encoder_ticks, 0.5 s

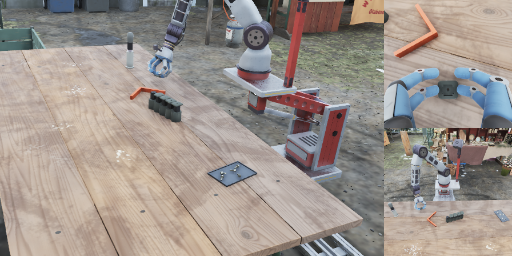R joints 47 38 127 84 31 -56, 709 -260 803, 49 22 -84, 33 -94 -5, 26, tips 18 -22 130, 18 19 129, -18 24 130, -18 -25 130. Torso joints 380. Base. Camera 1541 1689 1544, -43 -79 -44, -89 45 7
2583,2484,3489,3009,2398,1414,26,18,-22,130,18,19,129,-18,24,130,-18,-25,130,380,0,0,2048

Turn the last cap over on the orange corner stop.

2577,2526,3441,3000,2564,1351,26,18,-23,130,18,20,129,-18,20,129,-18,-20,129,380,0,0,2048
